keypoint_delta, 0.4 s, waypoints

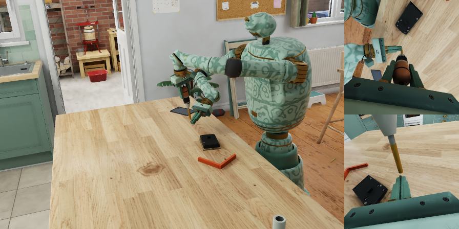R 73 722 1714, -60 49 -64, -73 0 68, 2. L 36 554 1683, 13 98 17, -83 20 -52, 34. Base. Camera 1566, -2 37 93, 100 6 0

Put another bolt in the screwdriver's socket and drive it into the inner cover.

R500500500497500503504500497 L504509497528494519471507483 B500500500
